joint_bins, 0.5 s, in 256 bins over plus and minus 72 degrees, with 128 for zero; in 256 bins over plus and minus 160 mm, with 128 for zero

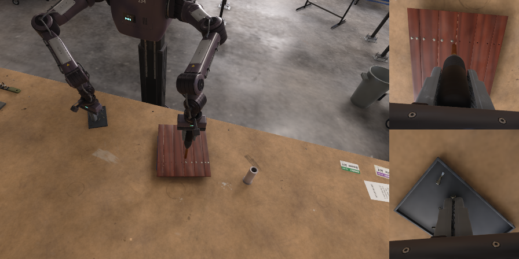R joints 68 30 -98 81 -68 -16 -28, 473 -135 17, 0 0 -100, -23 -97 0, 2. L joints 104 37 -122 52 -78 23 119, 609 397 233, 0 0 -100, 26 -97 0, 33. Torso joints 773. Base. Camera 1228 452 1038, -64 -4 -77, -21 97 12

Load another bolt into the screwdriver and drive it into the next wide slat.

127 141 127 144 160 135 80 0 134 130 129 156 134 133 139 1 127 128 128 128
